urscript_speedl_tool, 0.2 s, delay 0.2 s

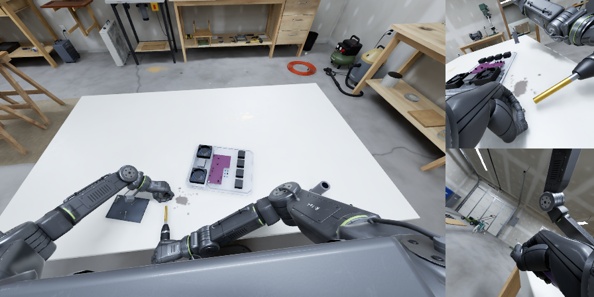R -227 668 1, -63 73 -27, -75 -66 -5, 0, tips 30 55 85, 17 32 57, 4 30 59, -7 24 57, -18 23 57. L -242 697 222, 14 92 -37, -94 0 -34, 0, tips 15 -34 89, 16 -45 90, 5 -37 55, -8 -35 49, -18 -34 45. Base. Head -6 54. Camera 1454, 0 81 59, 100 0 0

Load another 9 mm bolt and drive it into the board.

speedl(in_tool([-0.001, -0.002, -0.002, 0.00, 0.00, 0.00]), a=5) # right
rq_move(255) # right
set_thumb([0.000, 0.000, 0.000]) # right
set_index([0.000, 0.000, 0.000]) # right
set_middle([0.000, 0.000, 0.000]) # right
set_ring([0.000, 0.000, 0.000]) # right
set_little([0.000, 0.000, 0.000]) # right
speedl(in_tool([0.000, 0.000, 0.000, 0.00, 0.00, 0.00]), a=5) # left
rq_move(254) # left
set_thumb([0.000, 0.000, 0.000]) # left
set_index([0.000, 0.000, 0.000]) # left
set_middle([0.000, 0.000, 0.000]) # left
set_ring([0.000, 0.000, 0.000]) # left
set_little([0.000, 0.000, 0.000]) # left
set_base([0.000, 0.000, 0.00])
set_head([0.00, 0.00])
